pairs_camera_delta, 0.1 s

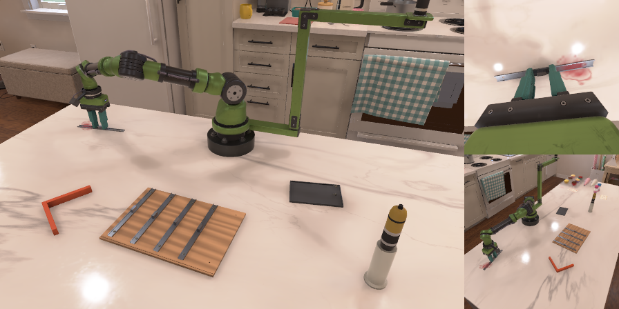R -518 -117 1324, 1 84 54, -98 -11 19, 31. Camera 632, -1 -84 -54

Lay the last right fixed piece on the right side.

position x=+0 y=+0 z=+1 grip=-31
